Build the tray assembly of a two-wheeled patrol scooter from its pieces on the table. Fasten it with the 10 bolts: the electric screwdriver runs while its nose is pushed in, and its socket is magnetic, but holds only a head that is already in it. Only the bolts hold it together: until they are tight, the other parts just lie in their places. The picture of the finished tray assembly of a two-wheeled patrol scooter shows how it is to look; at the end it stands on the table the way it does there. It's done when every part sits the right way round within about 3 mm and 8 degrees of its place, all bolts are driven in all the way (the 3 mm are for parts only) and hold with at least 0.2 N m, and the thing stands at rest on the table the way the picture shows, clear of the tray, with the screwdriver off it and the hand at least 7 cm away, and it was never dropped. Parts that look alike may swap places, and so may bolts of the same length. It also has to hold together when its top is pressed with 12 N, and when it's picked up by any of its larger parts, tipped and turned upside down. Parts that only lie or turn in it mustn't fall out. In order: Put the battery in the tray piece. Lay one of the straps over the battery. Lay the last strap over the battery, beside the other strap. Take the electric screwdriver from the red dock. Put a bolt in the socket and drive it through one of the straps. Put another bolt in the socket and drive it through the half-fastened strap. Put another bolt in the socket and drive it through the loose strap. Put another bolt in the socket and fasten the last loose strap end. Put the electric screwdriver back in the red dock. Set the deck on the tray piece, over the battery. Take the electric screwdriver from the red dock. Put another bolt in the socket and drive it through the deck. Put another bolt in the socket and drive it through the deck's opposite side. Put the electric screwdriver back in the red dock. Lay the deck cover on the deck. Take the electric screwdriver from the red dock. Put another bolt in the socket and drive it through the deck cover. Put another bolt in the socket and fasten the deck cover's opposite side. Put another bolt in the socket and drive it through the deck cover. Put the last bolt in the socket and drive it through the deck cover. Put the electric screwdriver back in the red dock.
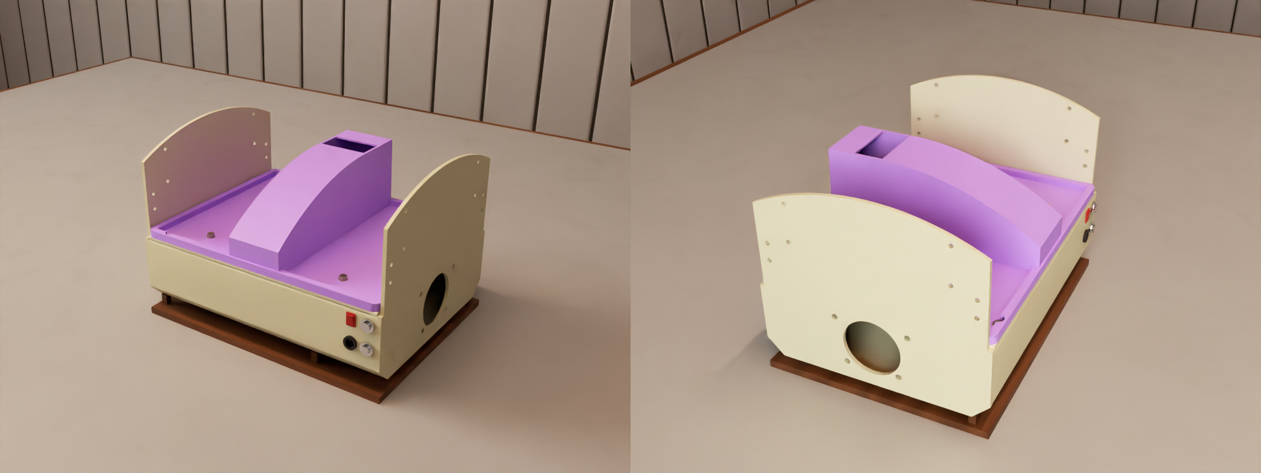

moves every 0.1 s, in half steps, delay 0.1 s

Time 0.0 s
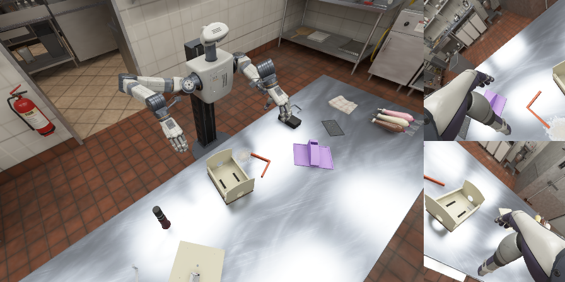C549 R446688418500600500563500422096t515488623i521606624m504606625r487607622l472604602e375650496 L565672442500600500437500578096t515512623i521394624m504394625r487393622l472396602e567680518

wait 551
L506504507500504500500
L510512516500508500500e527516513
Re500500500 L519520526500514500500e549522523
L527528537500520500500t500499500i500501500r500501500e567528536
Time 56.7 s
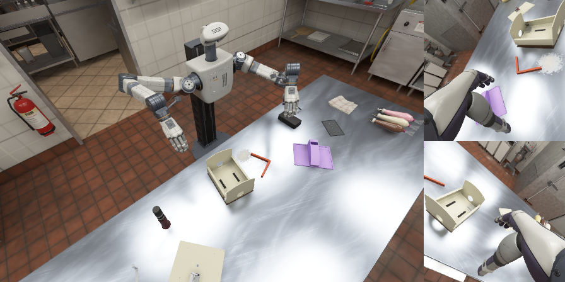C549 R446688418500600500563500422096t515488623i521606624m504606625r487607622l472604602e375650496 L594703485500600499513501599096t515509624i521396625m504396625r488395622l472398604e611708569

L547550569502538501500
L545554570500538500500m500501500
L545554568500538500500
L549554569502538501500t500499501i500501500r500501500
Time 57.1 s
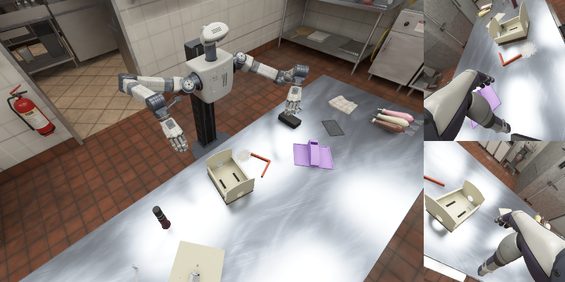C549 R446688418500600500563500422096t515488623i521606624m504606625r487607622l472604602e375650496 L605714500500600499541501591096t515510623i521396625m504396625r488396622l472398603e613714585

L549552569502538501500
L548548567500538500500
L541550559501536498500
L534552549501530498500
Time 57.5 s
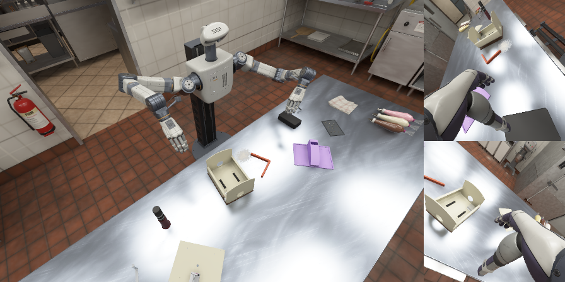C549 R446688418500600500563500422096t515488623i521606624m504606625r487607622l472604602e375650496 L615725515500600499565501576096t515509624i521398625m504397625r488397622l472398603e613717598

L526554539502524501500
L521556530502518501500
L513554519500510500500
L506550511501504498500
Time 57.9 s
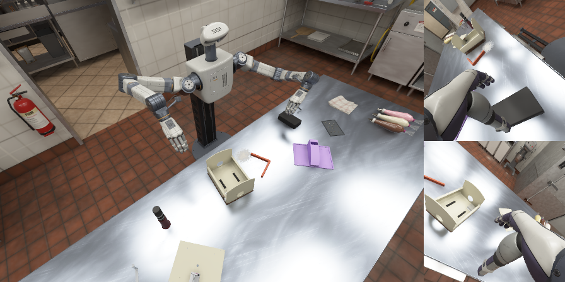C549 R446688417500600500563500422096t515488623i521606624m504606625r487607622l472604602e375650496 L622738524499600500579501561096t515509624i521398625m504397625r488397622l472398603e611719605

L502542505
L501534503
L500524500
L500516500
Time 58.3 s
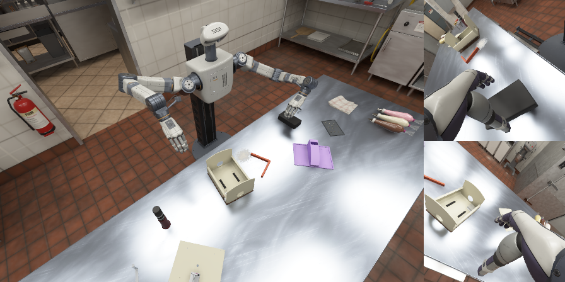C549 R446688418500600500563500422096t515488623i521606624m504606625r487607622l472604602e375650496 L622746526500600500579500561096t515509624i521398625m504397625r488397622l472398603e610722606

hold
L500502500
hold
hold
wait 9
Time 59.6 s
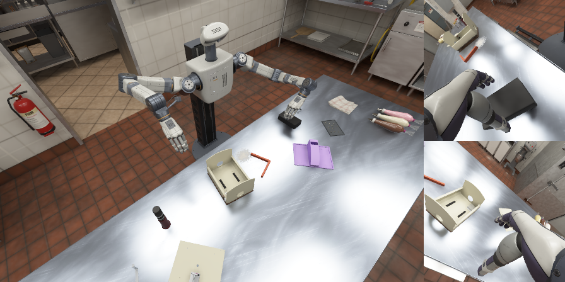C549 R446688418500600500563500422096t515488623i521606624m504606625r487607622l472604602e375650496 L622748525500600500579500561096t515509624i521398625m504397625r488397622l472398603e610722606

L501502498
L501506498499500502500
L501512498
L501518498
L501524498
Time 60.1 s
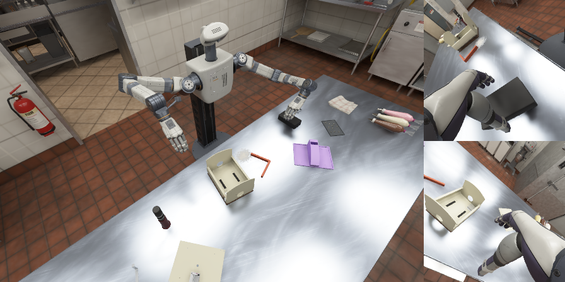C549 R446688418500600500563500422096t515488623i521606624m504606625r487607622l472604602e375650496 L622750525499600500579501561096t515509624i521398625m504397625r488397622l472398603e609723606

L501530498
L500530500
L500526500
L500518500
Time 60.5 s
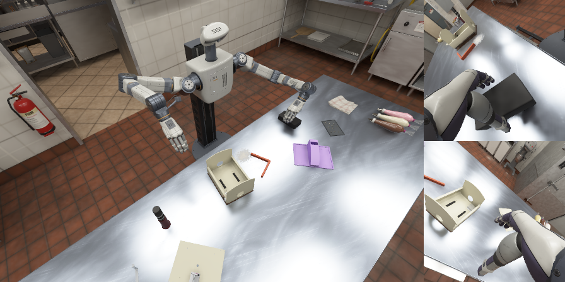C549 R446688417500600500563500422096t515488623i521606624m504606625r487607622l472604602e375650496 L623756525499600500579501561096t515509624i521398625m504397625r488397622l472398603e608724606

L500512500
L501506503
hold
hold
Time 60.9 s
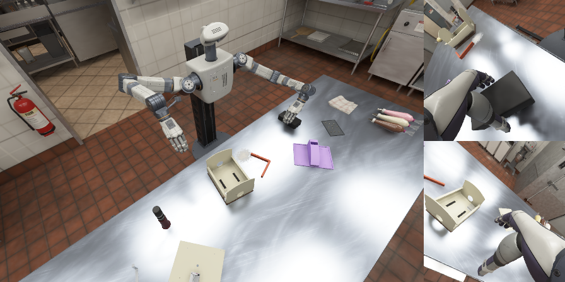C549 R446688417500600500563500422096t515488623i521606624m504606625r487607622l472604602e375650496 L623758525499600500579501561096t515509624i521398625m504397625r488397622l472398603e608725607

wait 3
Lt500494500i500507500m500506500r500506500l500503502
Lt500488500i500514500m500512500r500512500l501508504
Lt500488500m500512500r500512500l501509504
Lt500489500i500512500m500512500r500512500l501510504
Lt500497500i500502500m500503500r500501500l500507502
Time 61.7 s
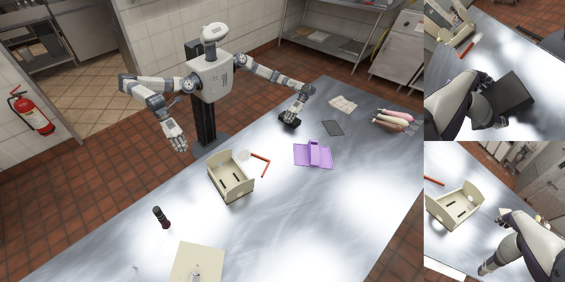C549 R446688417500600500563500422096t515488623i521606624m504606625r487607622l472604602e375650496 L622758525499600500579501561074t515497624i521408625m504408625r488408622l473406607e608725607

L502500501t500487500i500508501m500502500r500502500
Lt501467497i500516500m500506499r500503500
Lt503452490i499526498m500512499r500506500
Lt503453490i499527498m500513499r500507500
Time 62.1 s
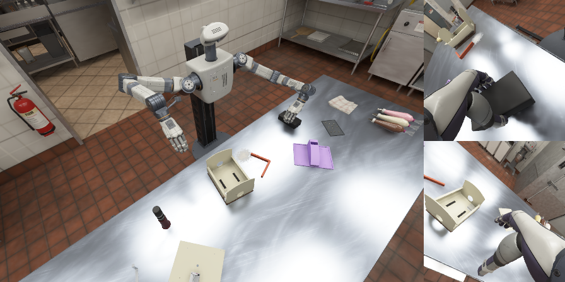C549 R446688418500600500563500422096t515488623i521606624m504606625r487607622l472604602e375650496 L623758525499600500579501561071t515495625i521410625m504409625r488409622l473412609e608725607

Lt503452488i499529497m500515498l500503500
hold
hold
hold
Lt503453489
Lt503456490i500528497m501514498
Lt502458491i500526498m501513499
Lt502460492i500525498m500512499r501506500
Lt502461493i499524498
hold
Lt501462493
Li500523498
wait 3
Lt502458492i499525498r500506500
Lt502458491m501513499
hold
Lt502459492m500512499
Lt502460492i499524498
Lt502461493
Li500523498
hold
Lm501511499
Lt502459492i499524498m501512499
Lt502458492i499525498
hold
Lt501459492m500512499
Lt501460492i499524498
hold
Lt501461493
Li500523498
Lm500511499
hold
Lt502458492i499525498m500512499
Lt502458491
Lt502457491
Lt502459492
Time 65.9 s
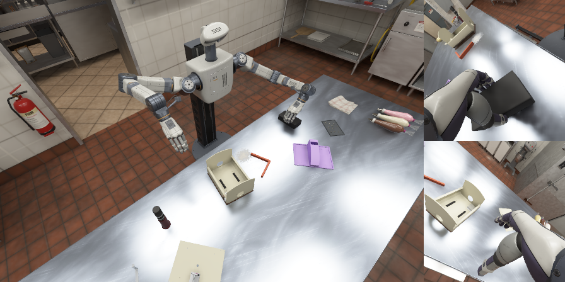C549 R446688418500600500563500422096t515488623i521606624m504606625r487607622l472604602e375650496 L623758525500600500580500561069t515494625i521410625m504410625r487409622l473414609e608725607

Li500524498
Lt501460493
Lt501461493
Li499523498
Lt502459492i499524498
Lt502458491i499525498
Lt502457491
Lt502458492
R501502498501500498500 Lt502459492i500524498
R505504494502500496500 Lt501460492
R509508491503498493500e500524482 Lt501461493
R513512486507498490500
R517516482509498486500e500544467 Li499523498
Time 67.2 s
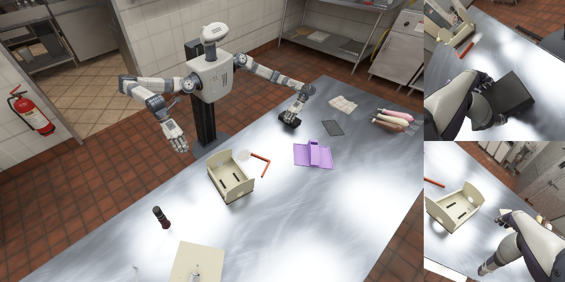C549 R447689417503600502563499422096t515488623i521606624m504606625r487607622l472604602e375652494 L623758525500600500580500561069t515494625i521410625m504410625r487409622l473414609e608725607

R525520479509496485500e504552460 Lt501459492i499524498
R533524478510496483500e508558455 Lt502458492i499525498
R541526475513494482500 Lt502457491
R549528475514492480500e520566443 Lt502458492i500525498
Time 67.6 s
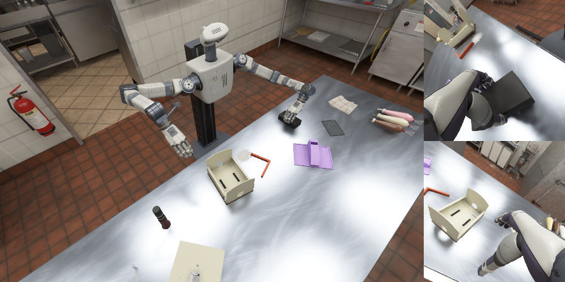C549 R453693413514599509565498424096t515488623i521606624m504606625r487607622l472604602e376663485 L623758525500600500580500561069t515494625i521410625m504410625r487409622l473414609e608726607

R559532477516490479500 Lt502459492i500524498
R572530479516488479500e541570437 Lt501460492
R581532483518486480500 Lt501460493
R595528487518484480500 Lt501461493
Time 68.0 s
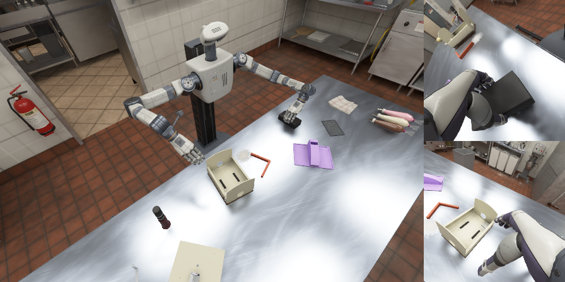C549 R466699408528593522570496429096t515488623i521606624m504606625r487607622l472604602e382677472 L623758525500600500579500561069t515494625i521410625m504410625r487409622l473414609e608725607

R604526491518482480500e572562437 Li499523498
R611522499517482482500 Lt501459492i499524498
R620514508517480483500 Lt502458492i499525498
R625512517518476486500e598540447 Lt502457491i500525498
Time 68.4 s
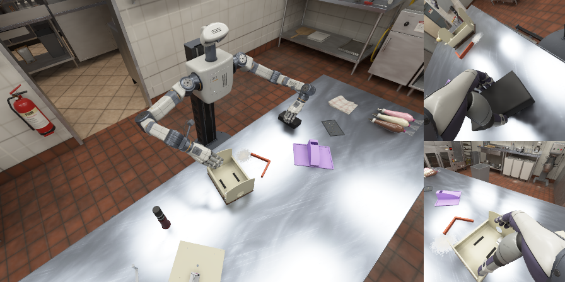C549 R489704407537584539578495438096t515488623i521606624m504606625r487607622l472604602e398692458 L623758525500600500579500561069t515494625i521410625m504410625r487409622l473414609e608726607

R626506524516476490500 Lt502458492
R623500534513476491500 Lt501459492i500524498m501512499
R622496542512476493500 Lt501460492
R616492546510476494500e601508477
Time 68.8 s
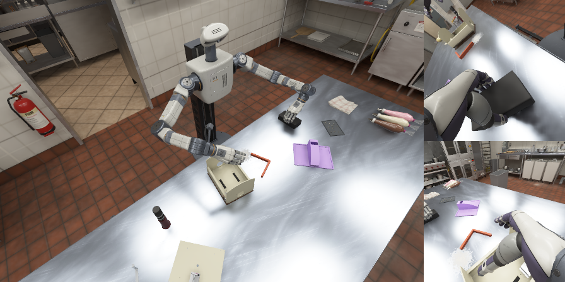C549 R516705413535575556588494452096t515488623i521606624m504606625r487607622l472604602e420699448 L623758525500600500580500561069t515494625i521410625m504410625r487409622l473414609e608726607

R608490548509476495500 Lt501461493i499523498
R595488551508478497500
R586486552505482498500 Lm500511499
R575486548504484497500
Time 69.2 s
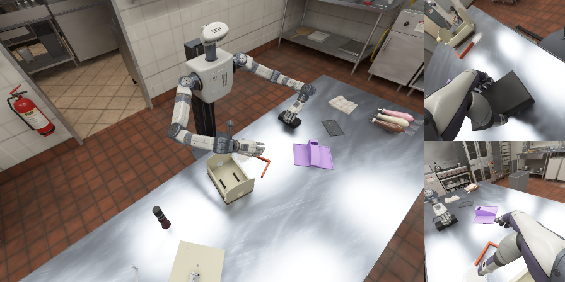C549 R539703424526570567595494469096t515488623i521606624m504606625r487607622l472604602e442700444 L623758525500600500579500561069t515494625i521410625m504410625r488409621l473414609e608725607

R564488543503484499500e558490499 Lt502458492i500525498m500512499
R551490537503486499500 Lt502457491m500513499
R537490529502490501500
R526494521 Lt502458492i499525498
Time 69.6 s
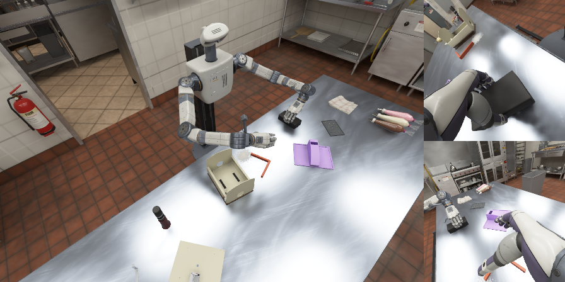C549 R553700434518568571598494480096t515488623i521606624m504606625r487607622l472604602e456699444 L623758525500600500579500561069t515494625i521410625m504410625r488409621l473414609e608726607

R514496513500498500500 Lt501459492i499524498m500512499
Lt501460492
hold
Lt501461493
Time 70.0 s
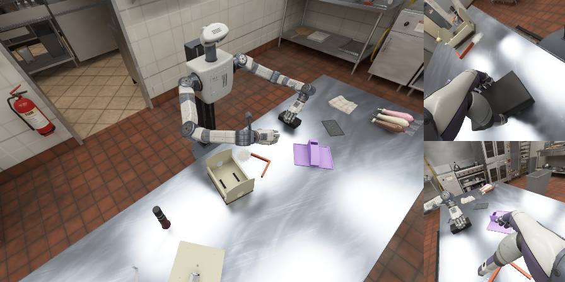C549 R556699437516568572598495483096t515488623i521606624m504606625r487607622l472604602e459698444 L623758525500600500580500561069t515494625i521410625m504410625r487409622l473414609e608726607

Li500523498
hold
hold
Lt502459492i499524498
Lt502458492i499525498
Lt502457491
Lt502458492
Lt502459492i500524498
Lt501460492
hold
Lt501461493
Li499523498
Lm501511499
hold
Lt502458492i500525498m501512499
Lt502457491
Lm500513499
Li499525498
Lt502459492m500512499
Li499524498
Lt502460493
Lt501461493
Li500523499
Lt502459492i500524498
Lt502457492i499525498
Lt502457491m500513499r500507500
Lt502458492
Lt502459492m500512499r500506500
Li500524498
Lt502460492
hold
Lt501461493
Li499523498
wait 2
Lt502459492i500524498
Lt502458491i500525498
Lt502457491m501513498r501507500
Lt502458492m501512499
R501500498 Lt502459492i499524498r501506500
R502498496502500501500 L500498500t501460493
R503496495504500500500m500499500r500499500 L500494500t501461493
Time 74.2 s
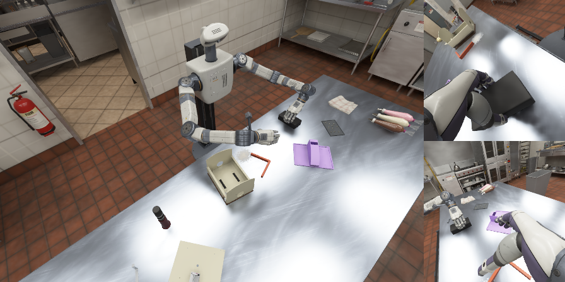C549 R556699436516568572598495483096t515488623i521606624m504606625r487607622l472604602e459698444 L623758525500600500579500561069t515494625i521410625m504410625r488409621l473414609e608726607

R502494490506500501500 L500482500i500523499
R500492487507498503500t500503501i500499500r500499500l500499501 L500468500498500499500t502458491i500525498
R497490483509498504500t500507502i500496501m500498500 L496448498495498496500t502457491m500513499
R498490481511500505500t500512503i500493502m500496500r500499500 L493434497493496492500t502456491i499526498r500507500
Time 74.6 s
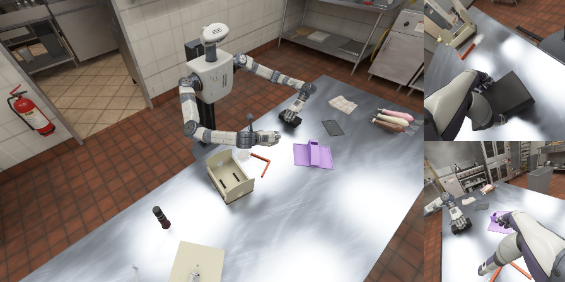C549 R557698434515564575599497484096t515489623i521605625m504605625r487606622l472604603e462697444 L623754525500600499579500561069t515494625i521410625m505410625r488409621l473415609e608725607

R499488479514500504500t500499500i500500501m500499500 L487422490486490487500t502457491
R498488477514498504500t500496499r500499500l500499500 L482416483478486481500t502458492i499525498
R499488475511498505500m500501500r500499500 L474410479468484474500t502459492i499524498m500512498r500506500
R499488478511500505500t500499500i500499500m500499500r500498500l500499501 L469410477462484469500
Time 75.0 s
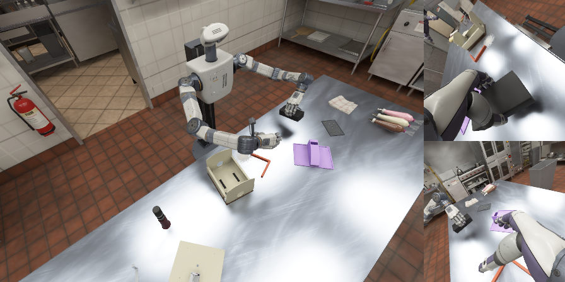C549 R556695429512557581599502484096t515492624i521603625m504604625r488604622l472602603e468693445 L620737522513598487574499567069t516494625i521410625m504410626r488410622l473415609e610722610

R499490484511500505500r500499500 L463418476457486464500t501457491i500525498
R498492490509498504500i500501500 L457430469453490463500
R500496496507498503500 L452448457452494462500r501506500
R502500501 L444464445449500463500i499525498
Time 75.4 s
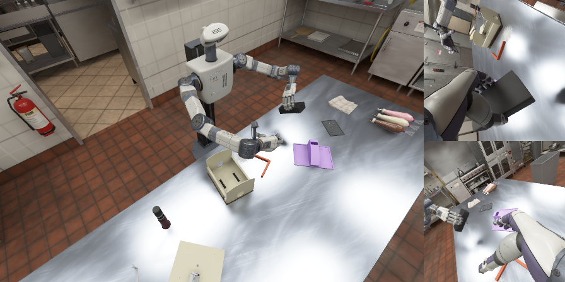C549 R556693426510551585599506485094t515492624i521599626m504603625r488603622l472602604e474688446 L613721514540582460568503573069t516494625i521410625m504410625r488410622l473415609e608721618

R502504505502500501500 L435482436448506465500
R500508509 L430492432447510466500t500458492
R499508511 L429496429447514466500
R500508513 L432498428448518469500t499457491e439570476
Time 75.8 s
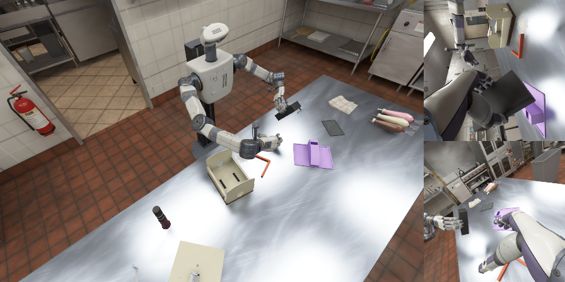C549 R557694428509550586599507485095t515492624i521601626m504603625r488603622l472602604e475689446 L600716499554549432573513567069t517494625i521410625m504410625r488410622l473415609e601733617

R502508514 L433500426449524472500
R501508512 L438500429453526473500
R499508511 L447502440461524479500
R500504509 L458502449467522485500t498457491e534472479
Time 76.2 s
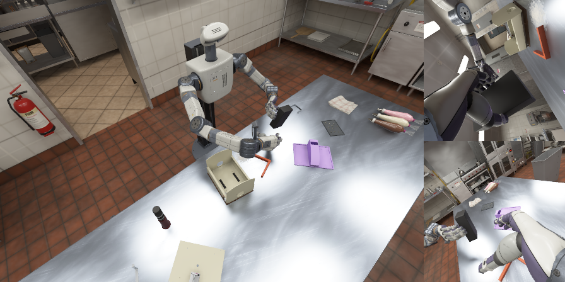C549 R557696430509550586599507486095t515492624i521601626m504603625r488603622l472602604e472692446 L586714483547510412586518548069t517494625i521410625m504410625r488410622l473415609e592744612

R500502509 L460500453471522486500
R498502508 L469500459476518489500
R499504506 L482500467482514491500
R500504504 L487500472484512492500t498459492i500524498
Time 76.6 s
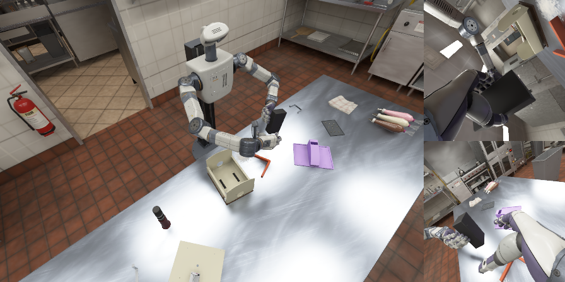C549 R557696432509550586599507485095t515492624i521601626m504603625r488603622l472602604e470694446 L577714473534489407593518532069t517494625i521410625m504410625r488410622l473415609e603732606

R500502504 L484496473484514492500t497460492i500523498
R499500506 L478496472484516492500t497461492m500511499
R500502509 L472492460479522492500t498460492
R499506511 L460494444470532488500
